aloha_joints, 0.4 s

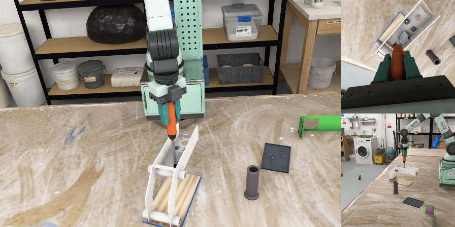R joints 2 24 9 106 -4 50 -27, 451 14 1058, 0 0 -100, -59 81 0, 29. Camera 1247 88 1579, -84 -8 -54, -4 100 -8
[0.028, 0.414, 0.156, 1.858, -0.077, 0.873, -0.465, 0.31]

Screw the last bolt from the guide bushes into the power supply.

[0.028, 0.420, 0.156, 1.862, -0.077, 0.862, -0.465, 0.00]
